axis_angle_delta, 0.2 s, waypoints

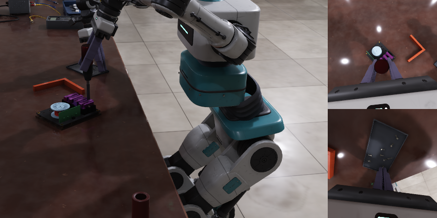R 392 -288 18, -20 19 -96, -67 -74 0, 2. L 487 75 169, 42 0 -91, 1 -100 1, 37. Base. Camera 589 1675 758, -20 -88 -42, -98 21 4

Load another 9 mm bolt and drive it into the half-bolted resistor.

right position: 0.0 0.0 -0.1; rotation: 0.14 -0.05 0.99 0.1; gripper: 0.0
left position: 0.1 -0.2 -0.2; rotation: 0.77 0.63 0.14 0.6; gripper: 2.6
base: 0.0 0.0 0.0
